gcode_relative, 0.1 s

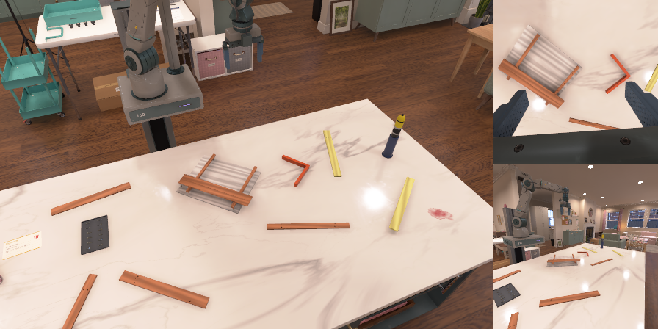R 429 327 477, -2 2 -100, 0 100 2, 110. Base. Camera 1457 -48 1047, -67 25 -70, 36 93 -1

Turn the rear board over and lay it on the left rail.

G91 G1 X27.8 Y-2.7 Z-16.4
